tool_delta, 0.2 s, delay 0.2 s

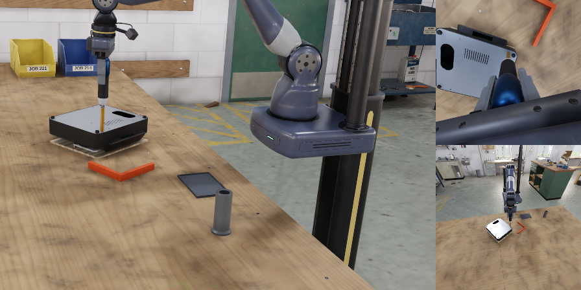R -294 426 1696, -1 100 0, 2 0 -100, 35. Base. Camera 664, 3 33 94, 100 -8 0

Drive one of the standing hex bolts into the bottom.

R499498501499500500465 B500500500
